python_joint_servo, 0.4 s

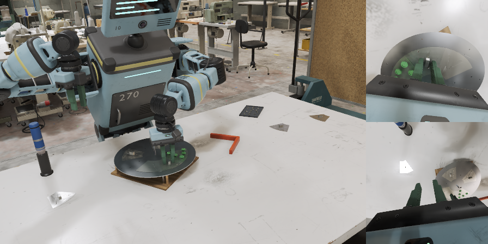R joints 143 73 -76 127 -62 112 34, 350 -328 288, 0 1 -100, -46 89 1, 30. L joints 123 -4 -99 71 -86 81 58, 511 -91 65, 0 0 -100, -30 -95 0, 20. Torso joints 342. Base. Camera 1423 -567 645, -79 47 -39, 53 84 -6
right.servo_j([2.496, 1.266, -1.331, 2.221, -1.088, 1.955, 0.586])
right.gripper.move(0.030)
left.servo_j([2.143, -0.077, -1.731, 1.241, -1.496, 1.421, 1.010])
left.gripper.move(0.020)
torso.move(0.342)
base.move(0.000, 0.000, 0.000)

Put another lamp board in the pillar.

right.servo_j([2.496, 1.265, -1.331, 2.221, -1.088, 1.955, 0.588])
left.servo_j([2.208, -0.048, -1.684, 1.280, -1.452, 1.479, 1.033])
